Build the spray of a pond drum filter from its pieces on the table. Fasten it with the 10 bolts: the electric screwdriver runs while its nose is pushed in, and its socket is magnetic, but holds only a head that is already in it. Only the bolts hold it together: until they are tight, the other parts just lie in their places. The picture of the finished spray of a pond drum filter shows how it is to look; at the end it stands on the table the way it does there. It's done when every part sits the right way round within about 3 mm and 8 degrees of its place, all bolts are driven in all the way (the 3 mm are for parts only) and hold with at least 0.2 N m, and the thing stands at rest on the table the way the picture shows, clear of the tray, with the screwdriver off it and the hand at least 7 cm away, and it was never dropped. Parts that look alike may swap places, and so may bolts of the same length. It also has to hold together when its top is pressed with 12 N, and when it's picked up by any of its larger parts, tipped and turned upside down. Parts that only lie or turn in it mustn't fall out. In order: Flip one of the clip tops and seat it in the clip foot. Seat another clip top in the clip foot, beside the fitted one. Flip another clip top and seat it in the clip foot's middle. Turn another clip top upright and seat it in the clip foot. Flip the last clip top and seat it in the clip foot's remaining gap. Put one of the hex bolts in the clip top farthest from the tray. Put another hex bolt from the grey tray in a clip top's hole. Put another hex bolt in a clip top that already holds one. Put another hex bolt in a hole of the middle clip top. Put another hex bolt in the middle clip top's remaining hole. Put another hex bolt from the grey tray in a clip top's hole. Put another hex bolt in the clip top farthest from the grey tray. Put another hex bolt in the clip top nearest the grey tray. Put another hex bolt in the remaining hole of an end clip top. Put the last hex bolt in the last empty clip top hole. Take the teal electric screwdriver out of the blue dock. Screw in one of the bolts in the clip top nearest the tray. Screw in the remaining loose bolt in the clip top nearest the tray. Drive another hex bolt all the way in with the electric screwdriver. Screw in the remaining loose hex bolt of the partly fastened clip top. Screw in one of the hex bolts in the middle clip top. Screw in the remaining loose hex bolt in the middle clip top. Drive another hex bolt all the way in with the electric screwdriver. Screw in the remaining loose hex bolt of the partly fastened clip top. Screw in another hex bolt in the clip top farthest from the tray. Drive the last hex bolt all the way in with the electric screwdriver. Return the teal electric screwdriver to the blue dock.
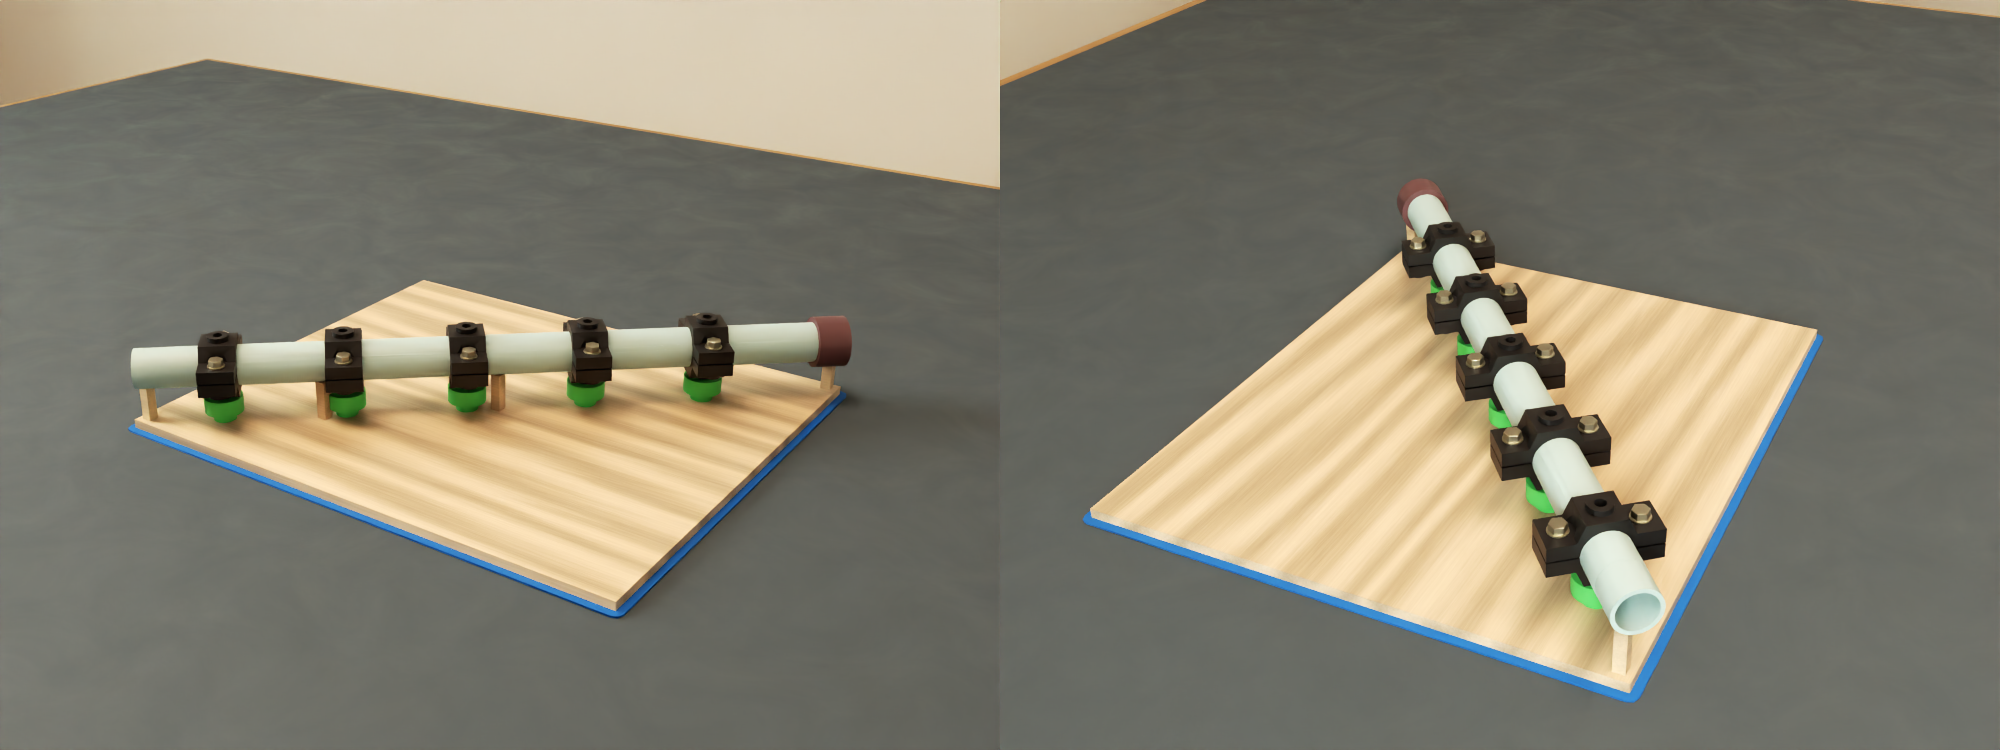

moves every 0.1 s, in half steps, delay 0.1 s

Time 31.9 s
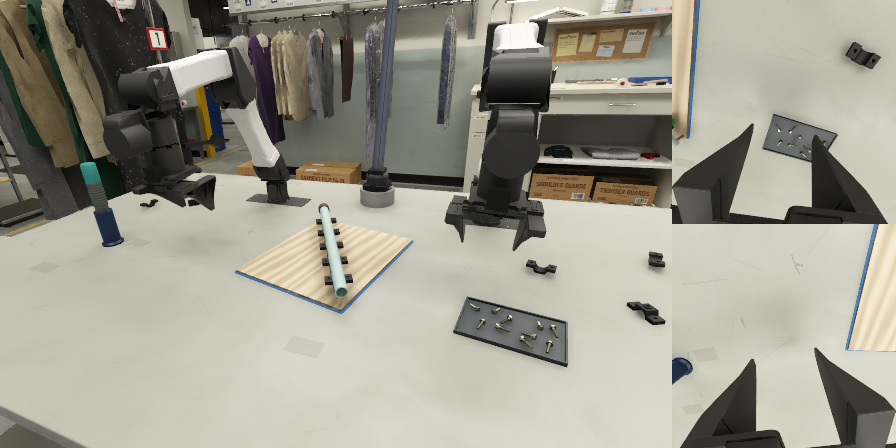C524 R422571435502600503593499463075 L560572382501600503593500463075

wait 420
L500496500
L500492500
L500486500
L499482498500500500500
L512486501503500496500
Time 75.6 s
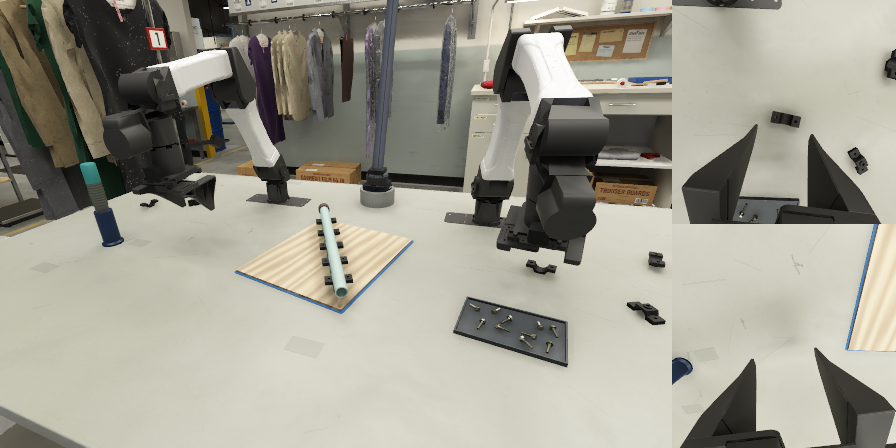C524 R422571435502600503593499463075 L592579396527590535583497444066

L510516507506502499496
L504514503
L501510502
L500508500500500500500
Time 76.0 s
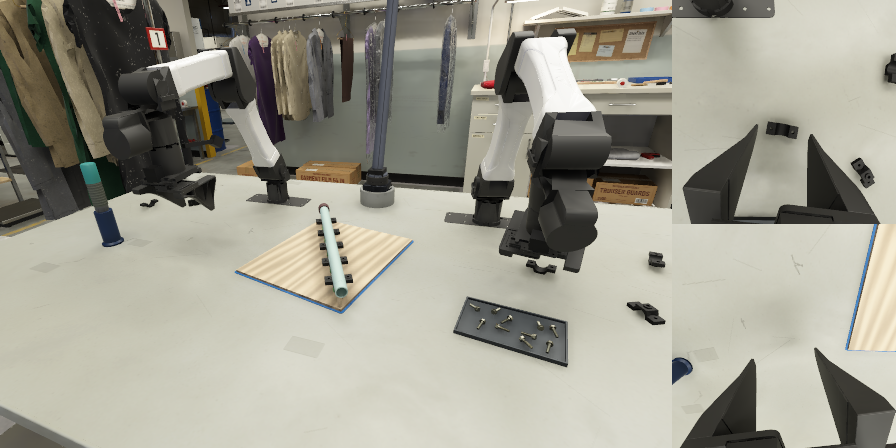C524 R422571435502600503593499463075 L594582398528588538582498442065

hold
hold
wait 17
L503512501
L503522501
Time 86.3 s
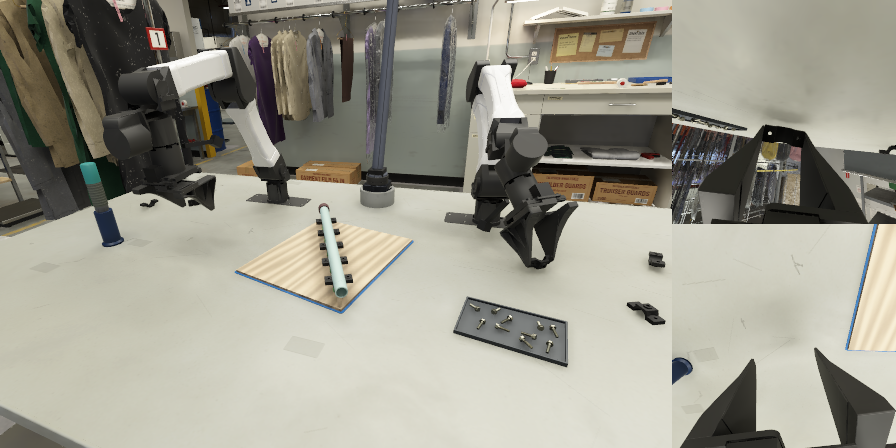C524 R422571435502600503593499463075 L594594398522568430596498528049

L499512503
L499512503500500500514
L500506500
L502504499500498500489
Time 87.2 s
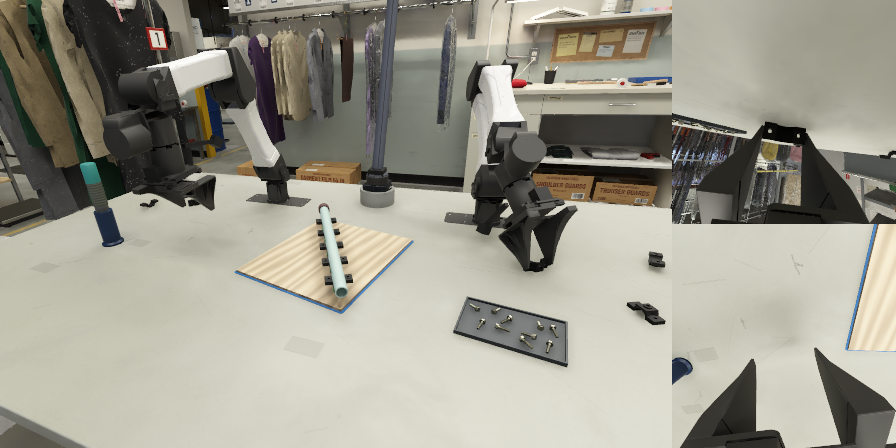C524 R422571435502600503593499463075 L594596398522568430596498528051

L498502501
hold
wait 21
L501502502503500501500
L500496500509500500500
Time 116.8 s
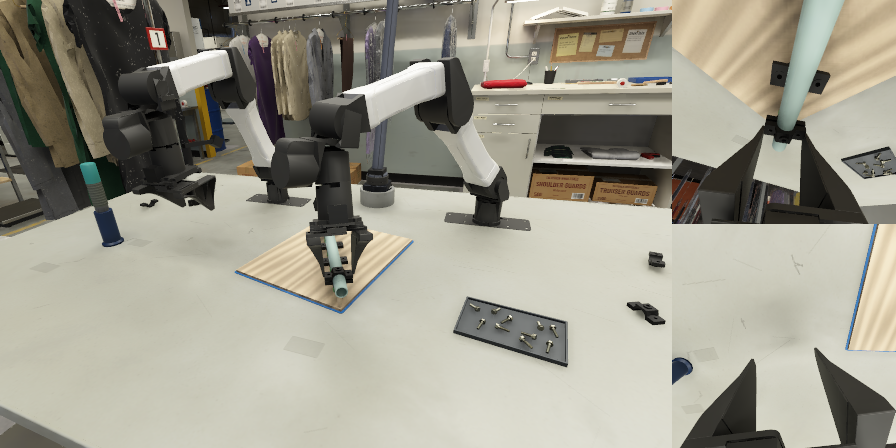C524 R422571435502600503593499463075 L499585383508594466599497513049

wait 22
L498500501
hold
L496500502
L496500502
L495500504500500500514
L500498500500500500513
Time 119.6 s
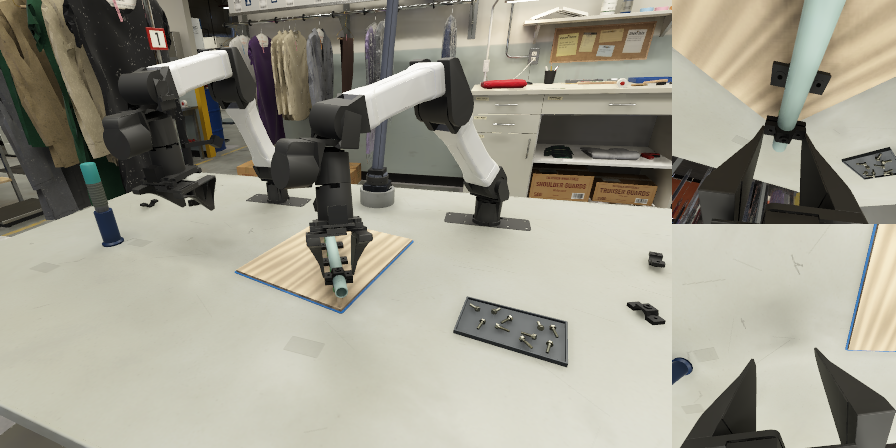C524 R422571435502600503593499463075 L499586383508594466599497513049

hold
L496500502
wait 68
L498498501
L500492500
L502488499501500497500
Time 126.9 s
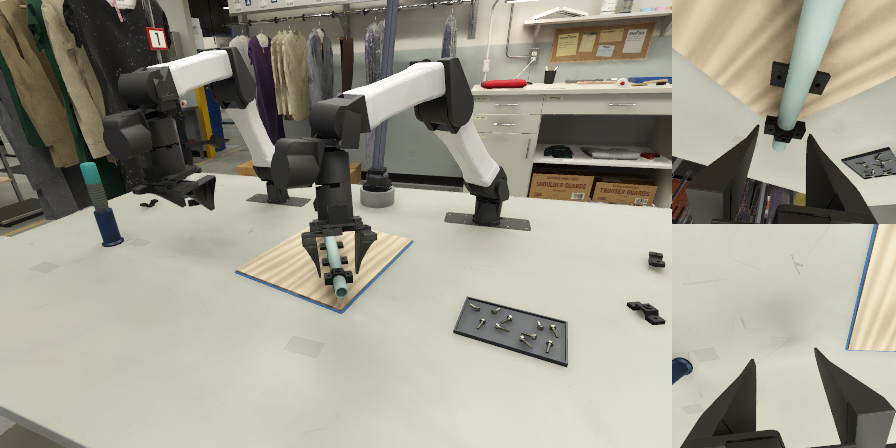C524 R422571435502600503593499463075 L499585383508594466599497513062

L499482503
L504474494500498500500
L512470488500494500500
L524468476498488501500
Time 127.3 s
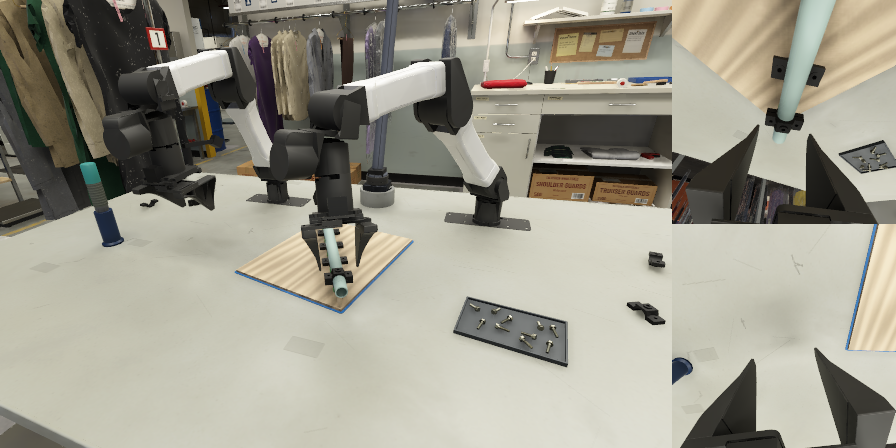C524 R422571435502600503593499463075 L500581383509594467599496514062

L544474457498480501500
L566486443498472501500
L581494433498466501500
L591496435498464501500
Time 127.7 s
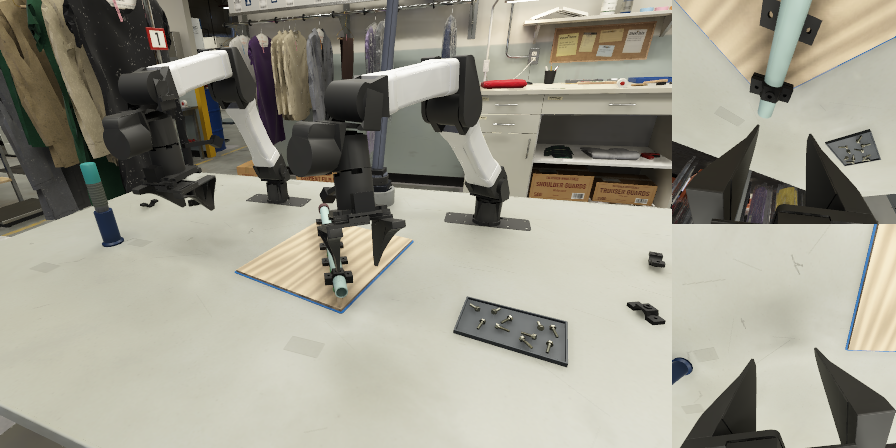C524 R422571435502600503593499463075 L509578374514594468596496529062

L594496441498464501500
L599496447498462501500
L602498450498462501500
L607502454498462501500
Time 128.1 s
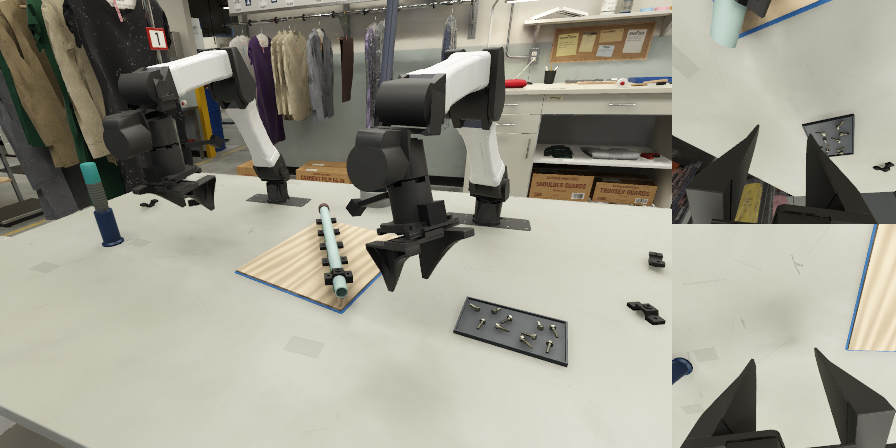C524 R422571435502600503593499463075 L528579363521594472585496552062

L607504461498462501500
L609504469500462500500
L612502474500462500500
L612502480497462499500
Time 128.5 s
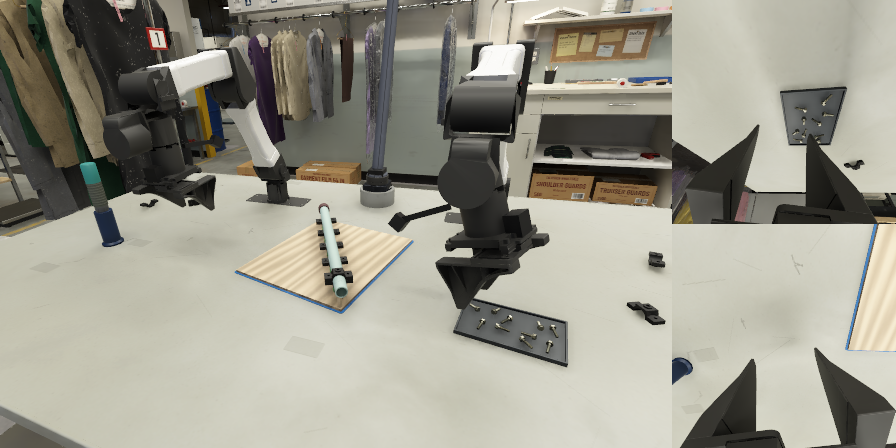C524 R422571435502600503593499463075 L550580355528594479569496572062

L615502486497460499500
L613502491498460501500
L615502495498460501500
L614504504499460498500
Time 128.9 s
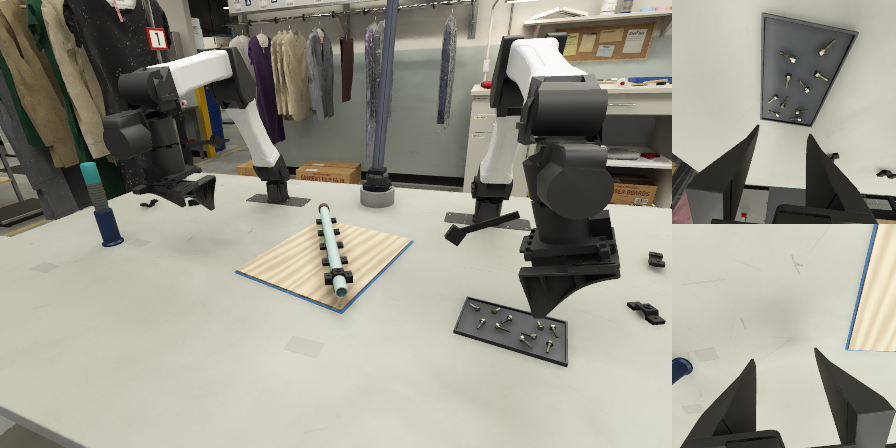C524 R422571435502600503593499463075 L572582353533594486547496588062

L613506511499460498500
L612508518498460501500
L610508523498460501503
L602506529497460499500
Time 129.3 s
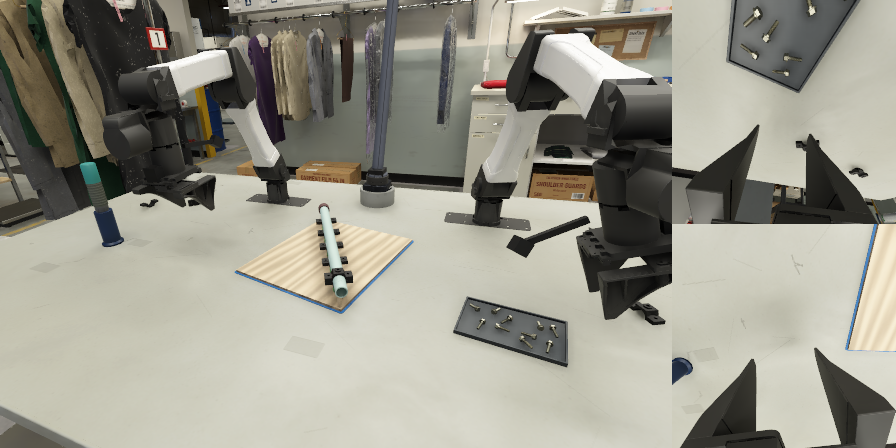C524 R422571435502600503593499463075 L594584355536593496522496598062

L592506532499464498500
L579506531499470498500
L566508527500474500500
L549510524498480501500
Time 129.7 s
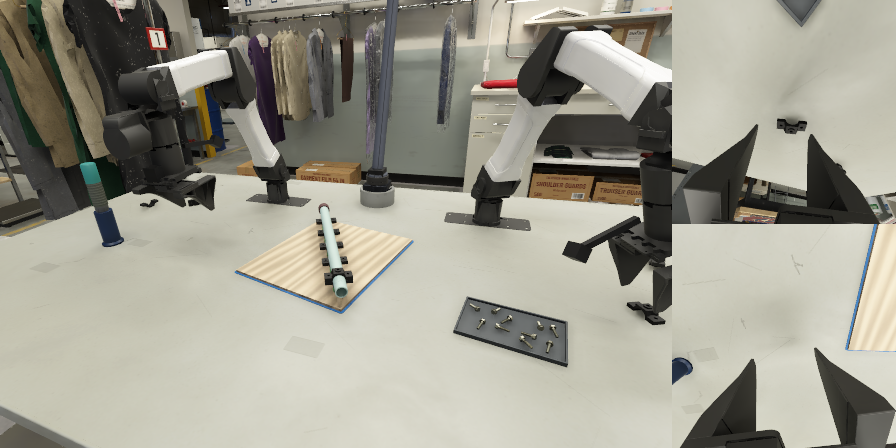C524 R422571435502600503593499463075 L612586361537593504499496600065

L534512517497484499500
L521514512500490500500
L510518507
L504516503
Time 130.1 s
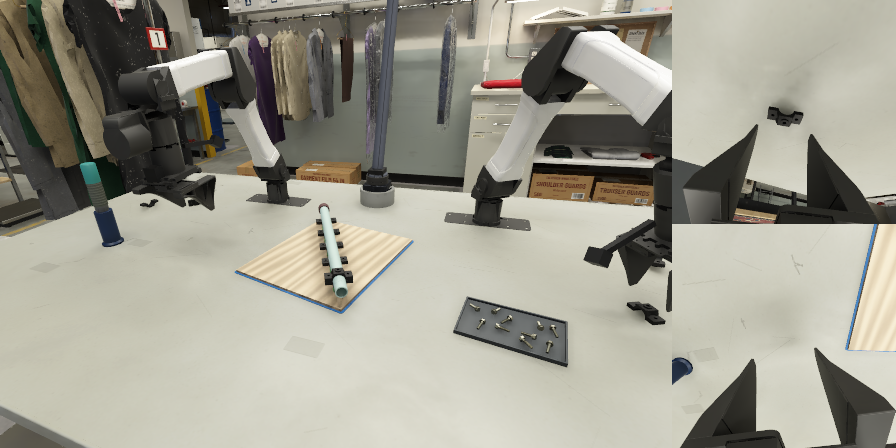C524 R422571435502600503593499463075 L618588365536593507489496599065

L501514502
L500508500501500502500
hold
hold
hold
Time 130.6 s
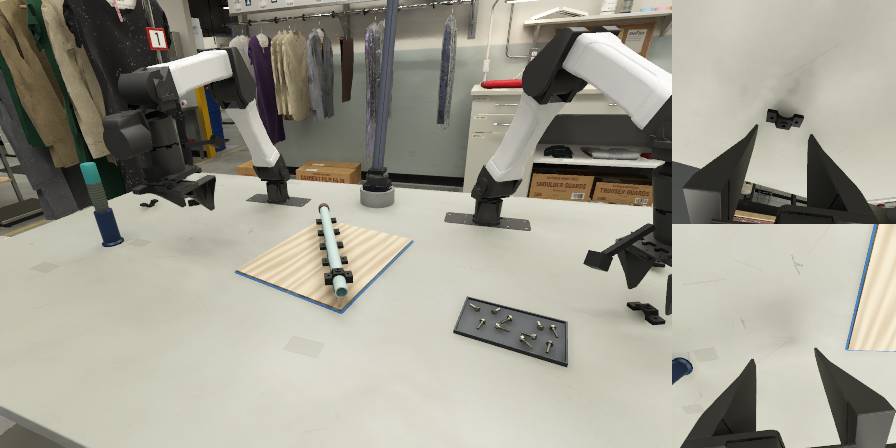C524 R422571435502600503593499463075 L618590365536593507489497599065

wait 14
L500508500
L497516499502502499500
L497522499501502497500
L500526500
L498524501
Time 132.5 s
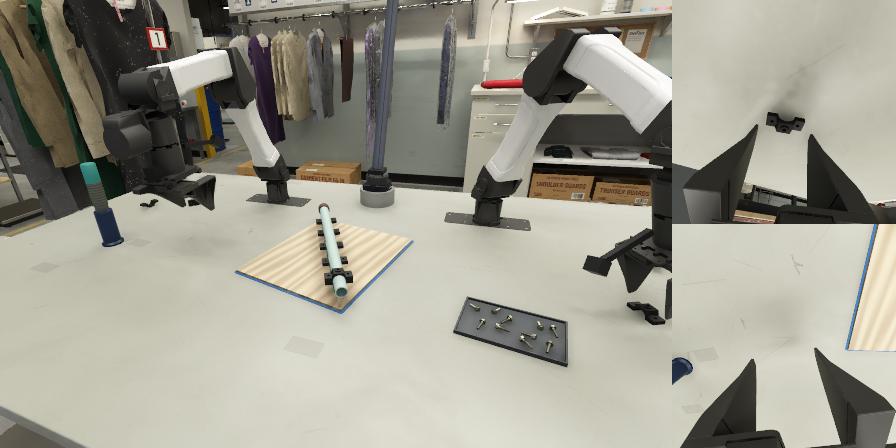C524 R422571435502600503593499463075 L617592364536593507490497599065

L498522501
L498518501
hold
hold
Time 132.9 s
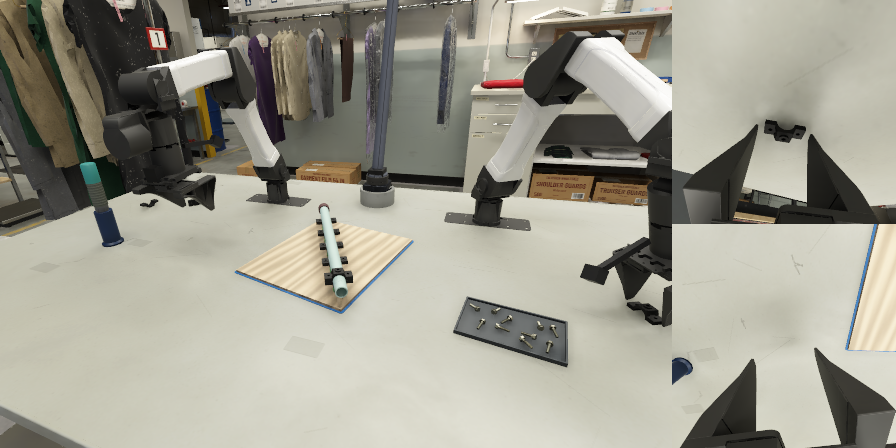C524 R422571435502600503593499463075 L618595364537593507490497599065

L496506502503500501481
hold
hold
L498504501
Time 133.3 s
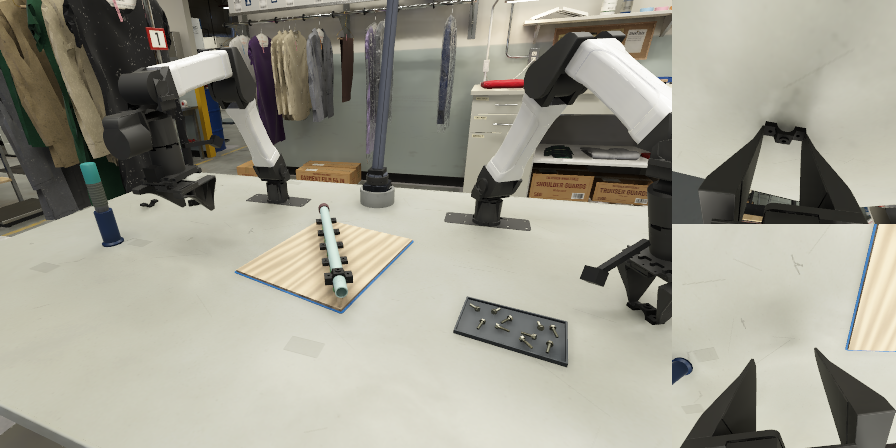C524 R422571435502600503593499463075 L617595364537593507490497599049

hold
L496504500500502500495
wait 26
L498494501
L500484500500500500500
L499478498
L497472495497502499500
L494464492
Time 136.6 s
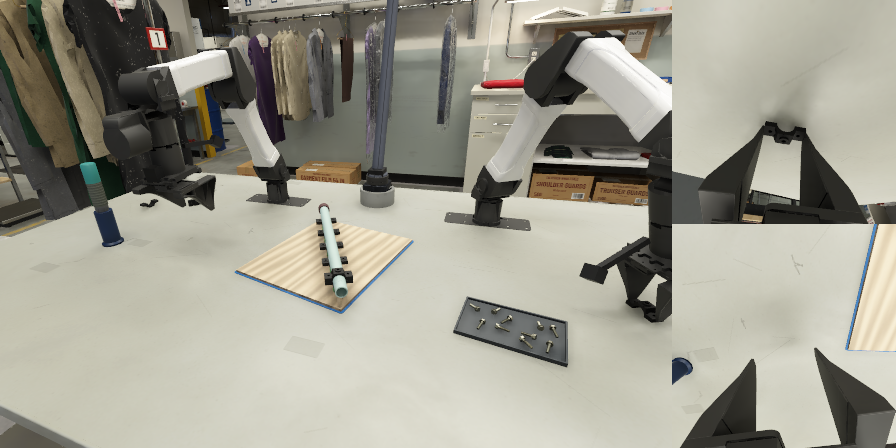C524 R422571435502600503593499463075 L618594365536593508490495599049

L491458491497504499500
L466460485498514501500
L439468478501524502500
L410474474501532502500
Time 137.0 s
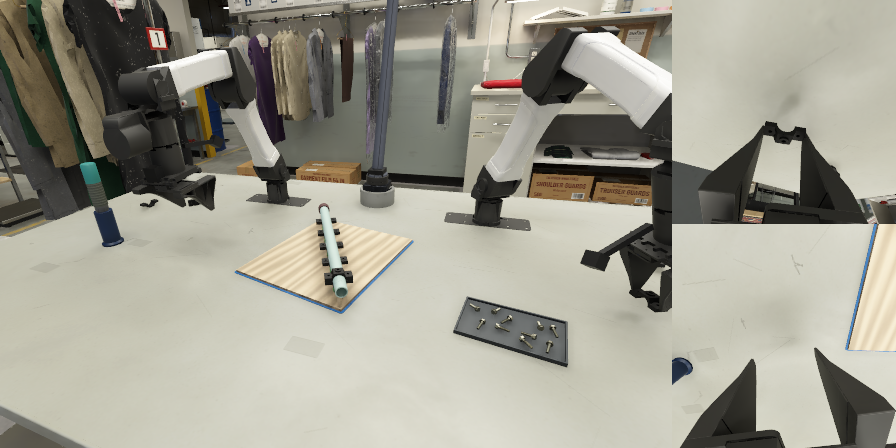C524 R422571435502600503593499463075 L616589364536593507492496600049

L394480472498538501500
L386486478500540500500
L382490485503540501500
L381490492501540502500
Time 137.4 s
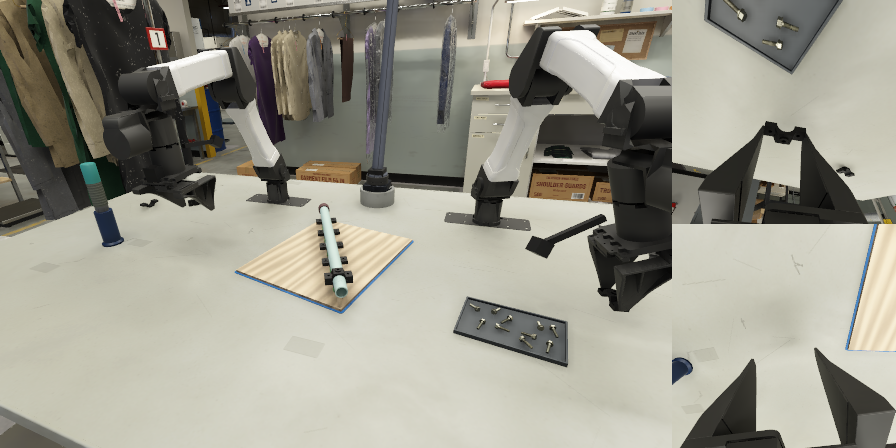C524 R422571435502600503593499463075 L598584359536593498515496599049

L383492500501542502500
L382492507503542501500
L380490512500540500500
L381490520500540500500
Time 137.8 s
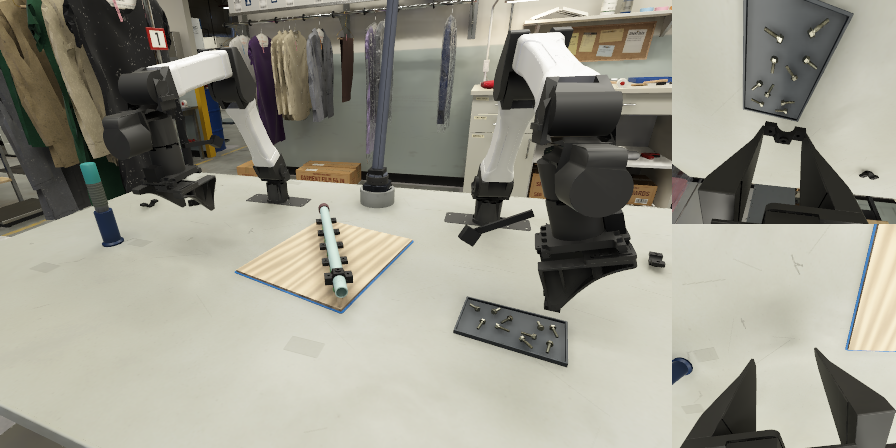C524 R422571435502600503593499463075 L572582357533594487545496589049

L383490528503540501500
L386490534503540501500
L385492543502540499500
L389494550502540499500
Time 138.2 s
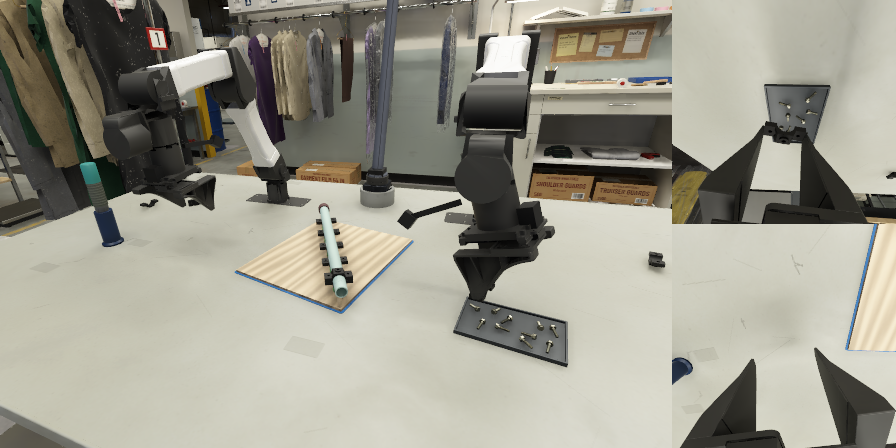C524 R422571435502600503593499463075 L549580362528594479568496574049

L391496555500540500500
L394496561500540500500
L398494565502540499500
L405492571502538499500
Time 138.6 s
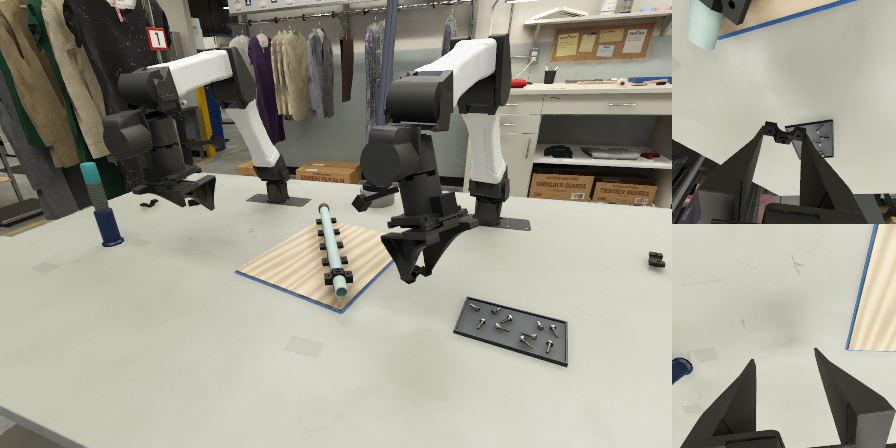C524 R422571435502600503593499463075 L527579372521594472585497553049

L410490576502538499500
L418494576502536499500
L428498573500532500500
L444508564500526500500
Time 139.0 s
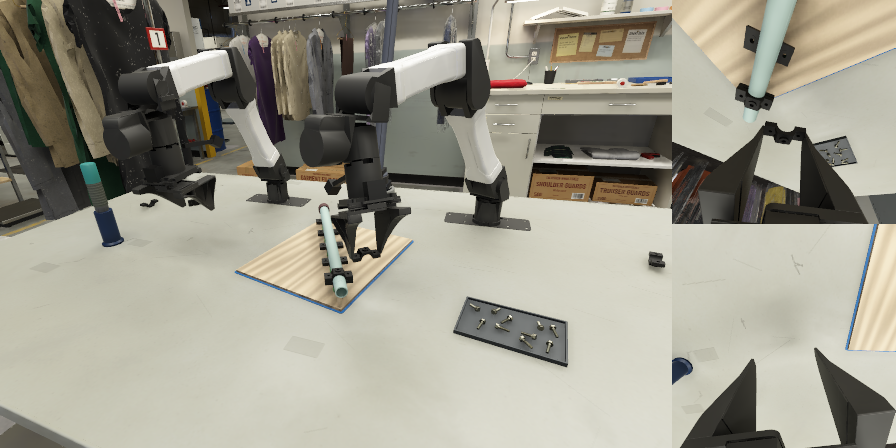C524 R422571435502600503593499463075 L509577386513594468596497529049

L452518553502522499500
L465522538499514498500
L481522525
L489518514498502501500
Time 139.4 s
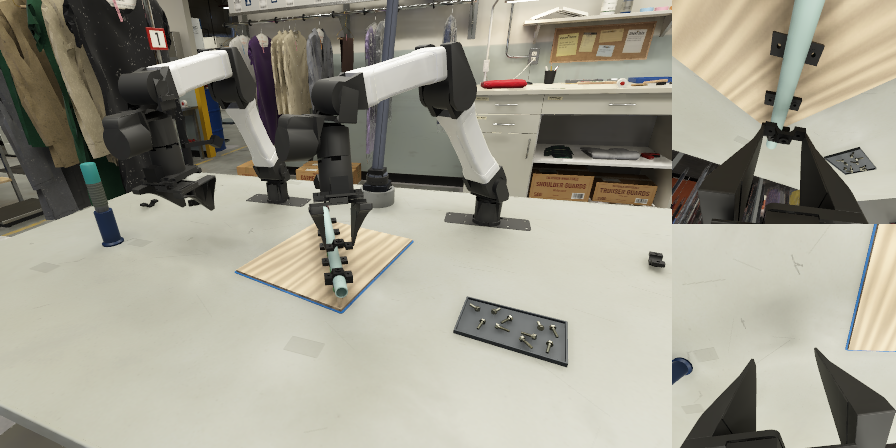C524 R422571435502600503593499463075 L499579396508594466599497515049

L495518509500502500500
L498516505
L497510504
hold
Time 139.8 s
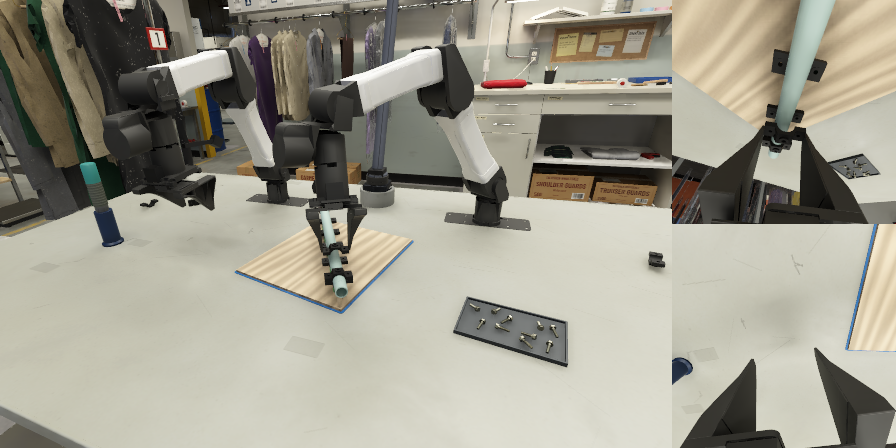C524 R422571435502600503593499463075 L498582398508594466599497514049

hold
hold
L499504503
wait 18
L497506504
L495510504
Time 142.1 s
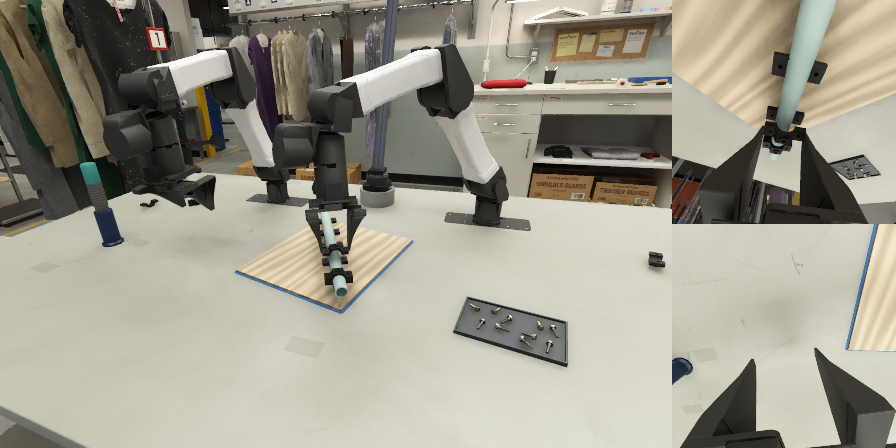C524 R422571435502600503593499463075 L498582399508594466599497514049

L496512506
L497512504
L499514503
L499512503
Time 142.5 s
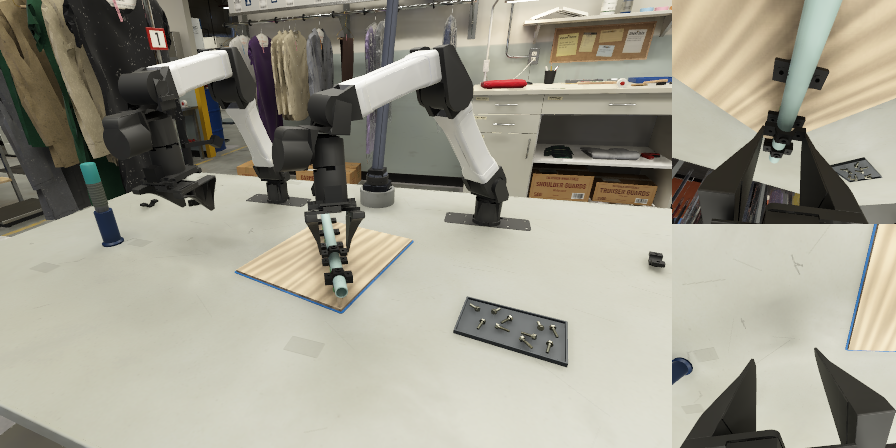C524 R422571435502600503593499463075 L497583399507594466599497513049

L501510502
L500510500
hold
L499506503
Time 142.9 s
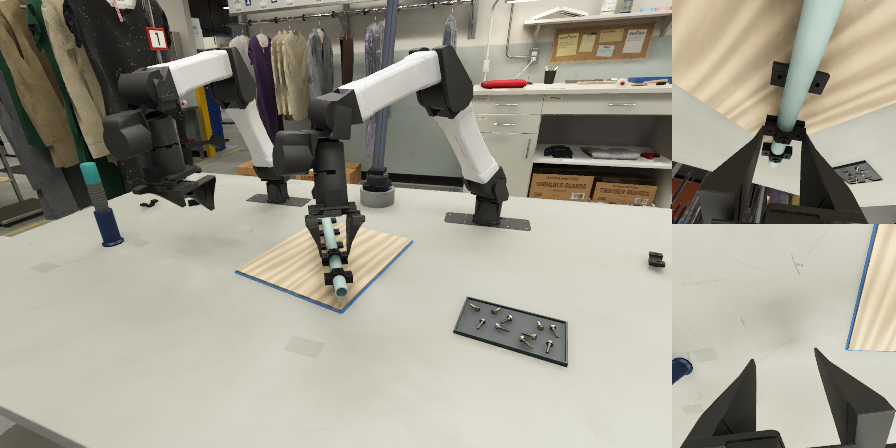C524 R422571435502600503593499463075 L497585399508594466599497514049

hold
L499506503
hold
L500502500
hold
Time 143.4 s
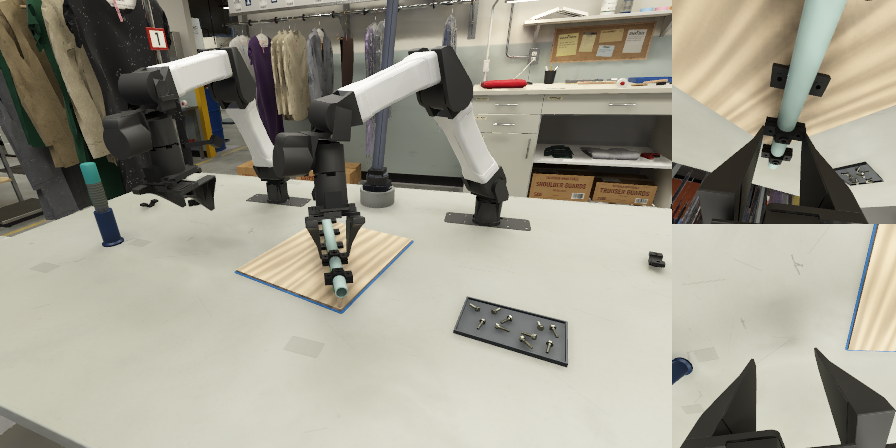C524 R422571435502600503593499463075 L497586400507594466599497513049

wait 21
L500504500
hold
L499504503
L501504502500500500514
L500504500500500500512
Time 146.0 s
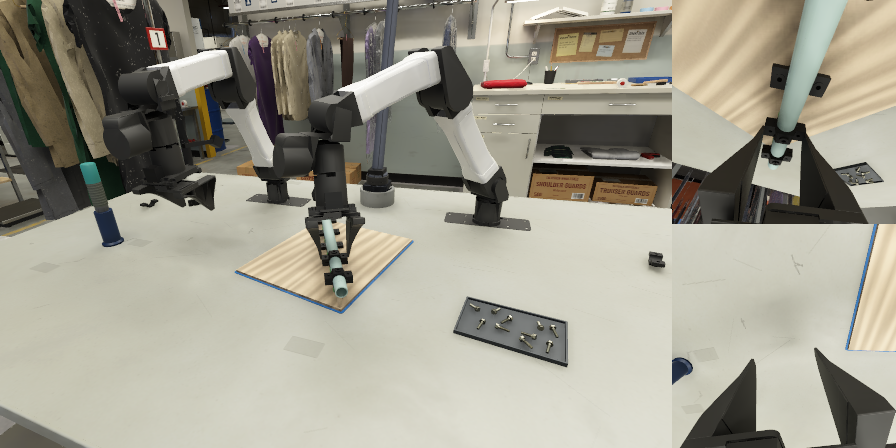C524 R422571435502600503593499463075 L497586399507594466599497514049

hold
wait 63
L500498500
L500490500
L499482503
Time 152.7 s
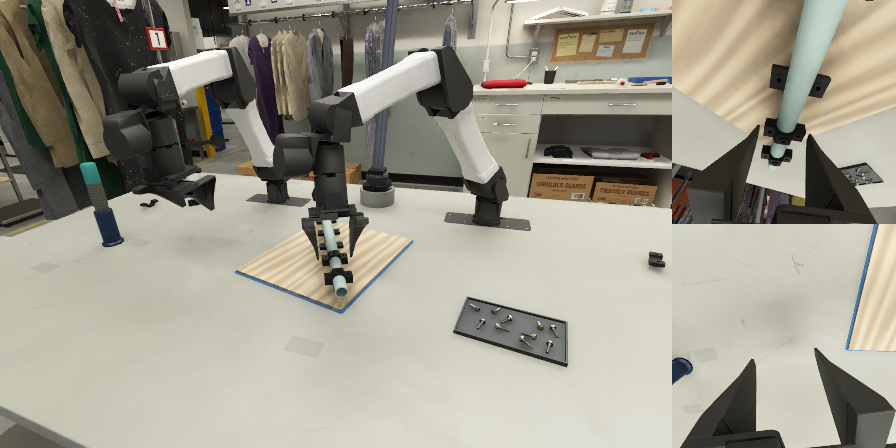C524 R422571435502600503593499463075 L498586399508594466599497514061

L497478499
L500474496
L503466492
L516464477499496503500
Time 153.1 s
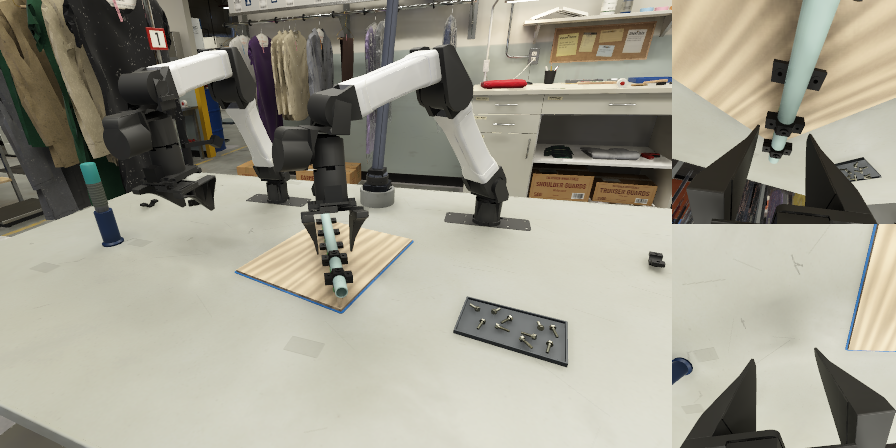C524 R422571435502600503593499463075 L498582399508594466599497513061

L532468456497492504500
L551476439495490504500
L566484429495490504500
L580488425495488504500
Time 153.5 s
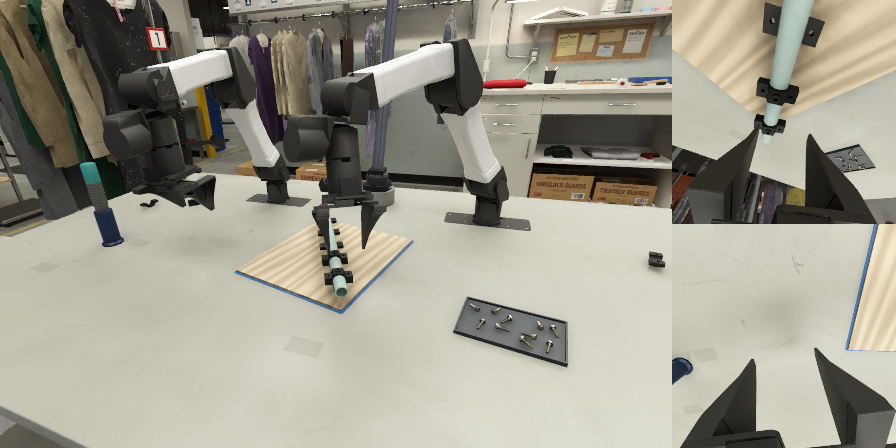C524 R422571435502600503593499463075 L505578390508593465598499519061

L584492425495486504500
L589494430494486505500
L594496436494486505500
L599494443493486503500
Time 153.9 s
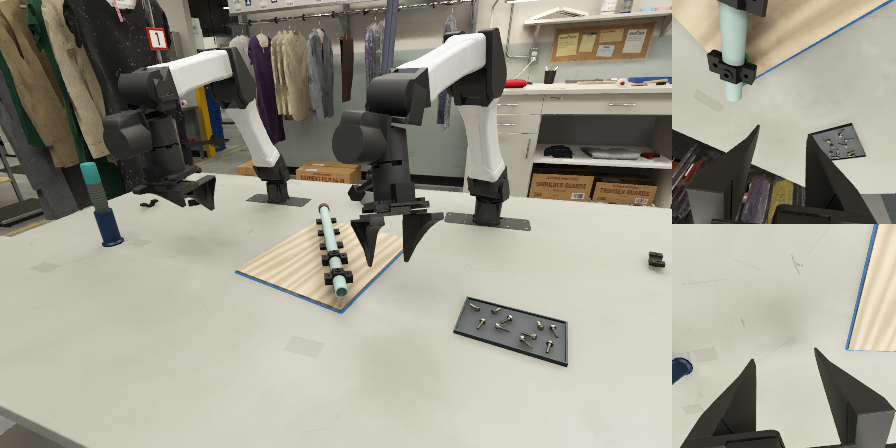C524 R422571435502600503593499463075 L520577377509592462596502527061

L603494447492486502500
L604496453492486502500
L607498461492486502500
L610498466492486502500
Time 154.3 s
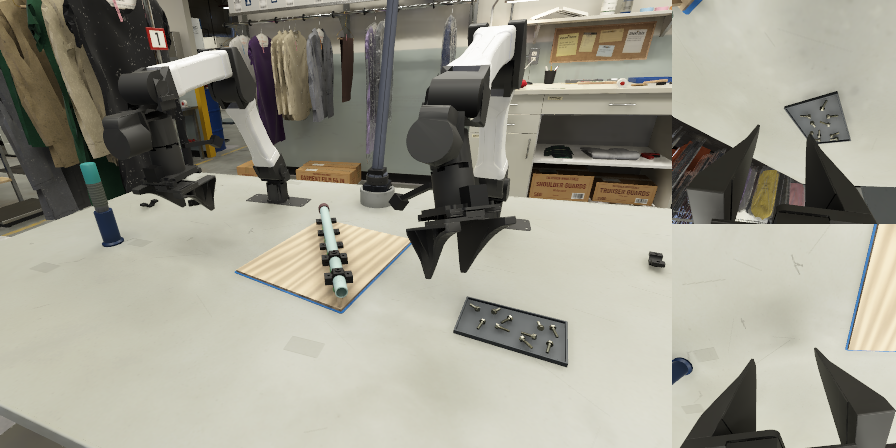C524 R422571435502600503593499463075 L543577365512590458592505538061

L612498474493486499500
L612500480493486499500
L614502489491486500500
L615502495490486498500
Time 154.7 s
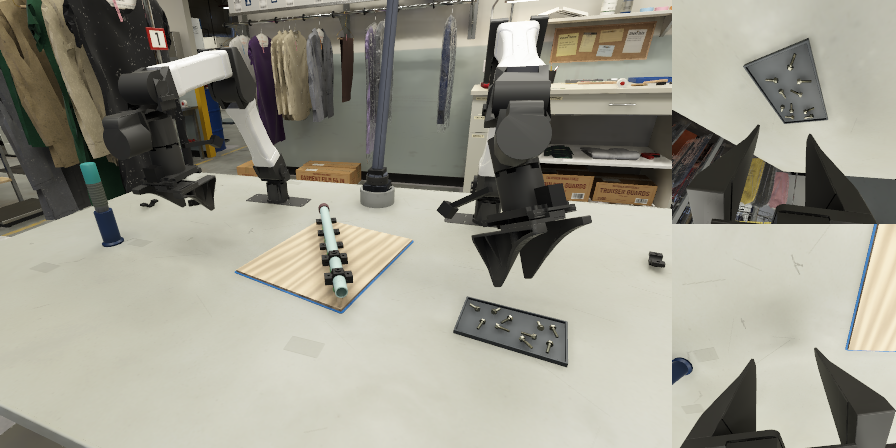C524 R422571435502600503593499463075 L565577360518588455588507548061

L615502501492486497500
L614504508492486497500
L616506516491484495500
L613508524492484493500
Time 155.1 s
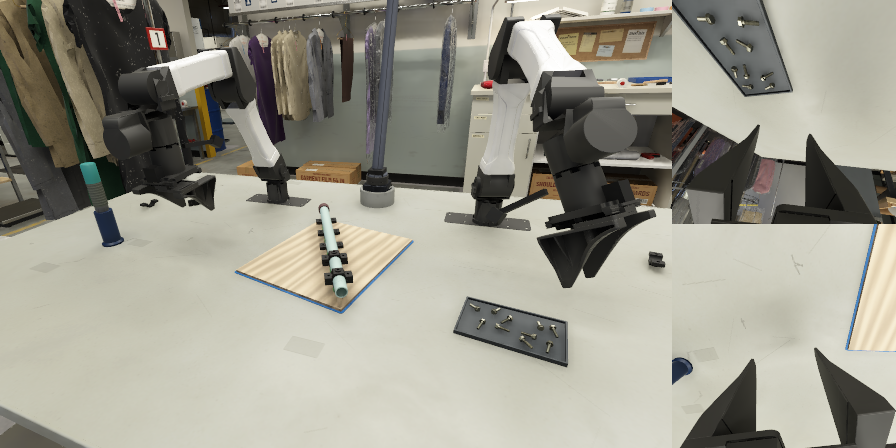C524 R422571435502600503593499463075 L588578360525584452582508556061

L609508530492484493500
L606508538492484493500
L605508546492484493500
L603508551494484492500
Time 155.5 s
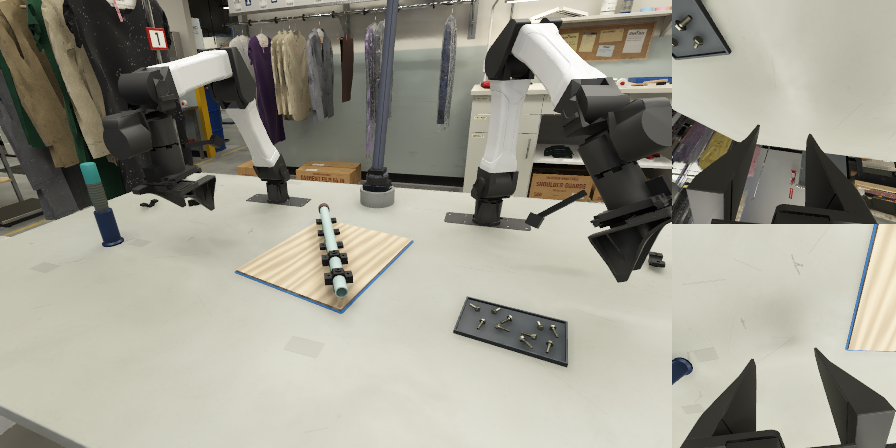C524 R422571435502600503593499463075 L610580367536580451575507566061

L600510557493484490500
L596510563495482489500
L589512571495482489500
L581512573495482489503
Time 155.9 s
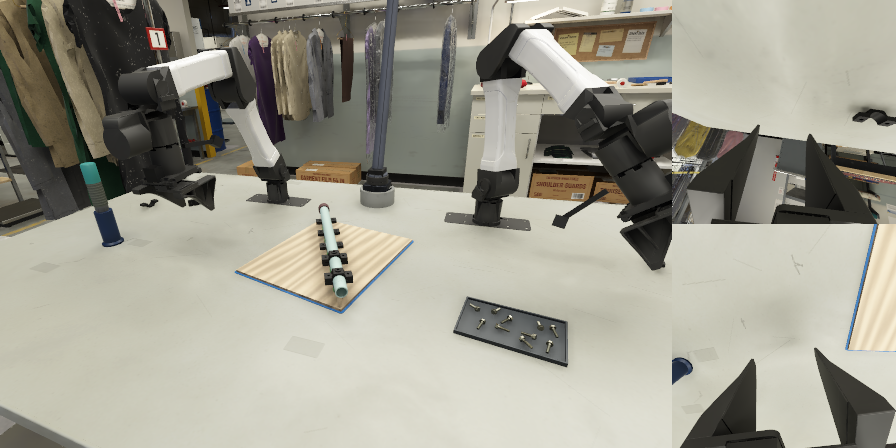C524 R422571435502600503593499463075 L630582378547575454567504575061

L570514573497484488500
L557514566498486490500
L545514558498488492500
L536514547499490494500
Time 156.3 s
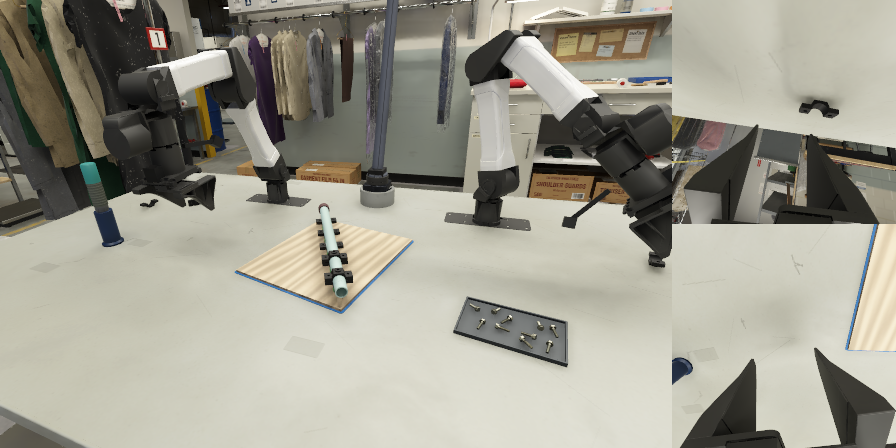C524 R422571435502600503593499463075 L643585392558570458558501582064

L525514535499494494500
L516516525500496496500
L508518516
L501516506500500500500
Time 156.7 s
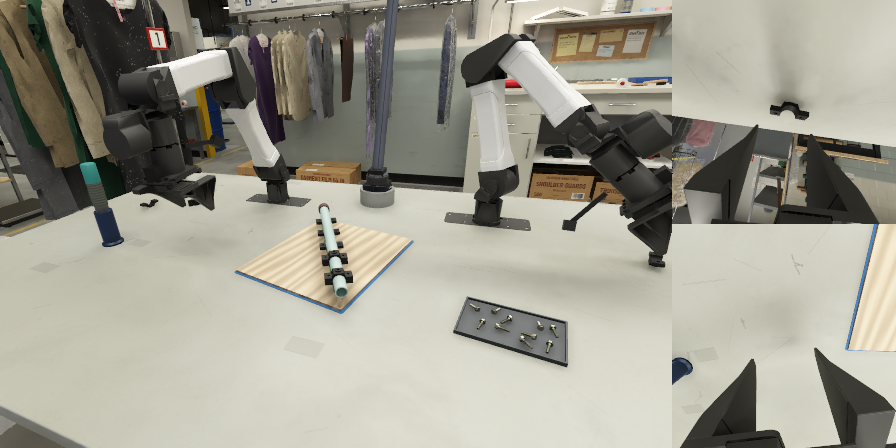C524 R422571435502600503593499463075 L648587399563568461554499584064

L498514501
L498510501501500502500
L499508503
hold
